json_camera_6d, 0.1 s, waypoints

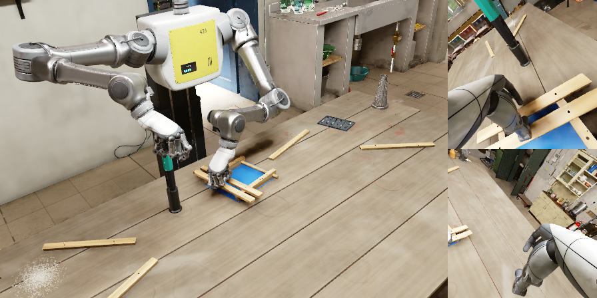R -144 26 1125, 7 86 50, 88 18 -43, 26, tips 15 22 122, 17 80 124, 7 47 80, -10 43 72. L -6 124 1456, 21 74 63, 61 -61 51, 15, tips 16 -29 122, 18 -73 124, 7 -47 80, -11 -43 71. Base. Camera 876, -7 -86 -50
{"right": {"position": [-0.144, 0.026, 1.125], "rotation": [0.461, -0.473, 0.751, 0.885, 0.177, -0.431], "gripper": 0.026, "thumb": [0.015, 0.022, 0.122], "index": [0.017, 0.080, 0.124], "middle": [0.007, 0.047, 0.080], "ring": [-0.010, 0.043, 0.072]}, "left": {"position": [-0.006, 0.124, 1.456], "rotation": [-0.765, -0.277, 0.582, 0.609, -0.607, 0.511], "gripper": 0.015, "thumb": [0.016, -0.029, 0.122], "index": [0.018, -0.073, 0.124], "middle": [0.007, -0.047, 0.080], "ring": [-0.011, -0.043, 0.071]}, "base": [0.000, 0.000, 0.000]}

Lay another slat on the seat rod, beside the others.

{"right": {"position": [-0.144, 0.026, 1.125], "rotation": [0.465, -0.474, 0.748, 0.883, 0.182, -0.433], "gripper": 0.026, "thumb": [0.015, 0.022, 0.122], "index": [0.017, 0.080, 0.123], "middle": [0.007, 0.047, 0.079], "ring": [-0.010, 0.043, 0.072]}, "left": {"position": [-0.003, 0.110, 1.450], "rotation": [-0.765, -0.277, 0.581, 0.608, -0.607, 0.511], "gripper": 0.017, "thumb": [0.016, -0.027, 0.122], "index": [0.017, -0.075, 0.124], "middle": [0.007, -0.047, 0.080], "ring": [-0.011, -0.043, 0.071]}, "base": [0.000, 0.001, 0.000]}
